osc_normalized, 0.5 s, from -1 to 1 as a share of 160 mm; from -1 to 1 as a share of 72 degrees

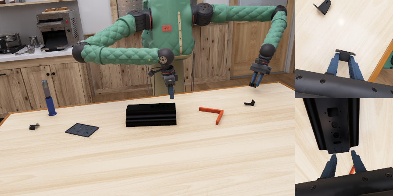R 728 -140 128, -5 11 -99, -100 4 6, 38. L 556 417 62, 17 -38 -91, -93 -38 -1, 25. Base. Camera 1909 -366 635, -92 8 -39, 12 99 -8

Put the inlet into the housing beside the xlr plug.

[-0.090, 0.638, 0.301, 0.213, 0.055, 0.226, -0.09, 0.251, -0.642, 0.210, -0.168, -0.085, 0.034, 1.00, 0.000, 0.000, 0.000]
